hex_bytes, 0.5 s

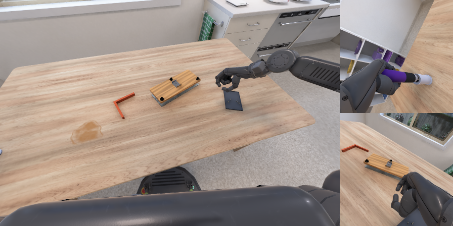R 244 399 389, -27 95 -15, -54 -2 84, 2, tips 17 35 106, 18 59 107, 6 43 74, -10 40 66, -22 39 60. L -807 375 95, 2 96 -27, 99 -5 -12, 0, tips 17 -43 122, 22 -53 124, 6 -47 120, -10 -43 56, -22 -42 51. Base. Head -3 53. Camera 555, 1 85 53, 100 -1 0

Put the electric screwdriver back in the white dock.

800800800800800800FCB8008008008008008008008008008008008008008008007D4812804800800800FEC800800800800800800800800800800800800800800800800800800800800
